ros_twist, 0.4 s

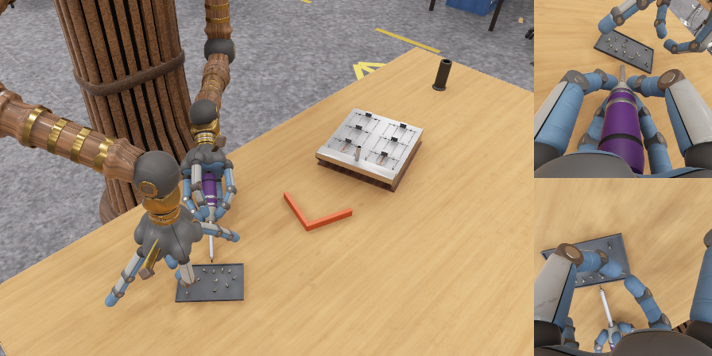R 704 -392 818, -1 0 -100, -99 16 1, 12, tips 0 -16 162, 143 0 160, 0 16 163, -145 0 158. L 612 -233 811, 73 -56 -40, 6 -53 84, 22, tips 0 21 177, 22 -1 178, 0 -21 177, -19 0 178. Base. Camera 1260 -660 1630, -53 51 -68, 69 72 0

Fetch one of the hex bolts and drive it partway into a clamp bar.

right_twist: {linear: {x: 0.000, y: 0.000, z: 0.000}, angular: {x: 0.00, y: 0.00, z: 0.00}}
right_gripper: {position: 0.013}
right_thumb: {thumb_x: 0.000, thumb_y: 0.000, thumb_z: 0.000}
right_index: {index_x: 0.000, index_y: 0.000, index_z: 0.000}
right_middle: {middle_x: 0.000, middle_y: 0.000, middle_z: 0.000}
right_ring: {ring_x: 0.000, ring_y: 0.000, ring_z: 0.000}
left_twist: {linear: {x: 0.014, y: -0.008, z: 0.000}, angular: {x: 0.00, y: 0.00, z: 0.00}}
left_gripper: {position: 0.007}
left_thumb: {thumb_x: 0.000, thumb_y: 0.000, thumb_z: 0.000}
left_index: {index_x: 0.000, index_y: 0.000, index_z: 0.000}
left_middle: {middle_x: 0.000, middle_y: 0.000, middle_z: 0.000}
left_ring: {ring_x: 0.000, ring_y: 0.000, ring_z: 0.000}
cmd_vel: {linear: {x: 0.000, y: 0.000}, angular: {z: 0.000}}
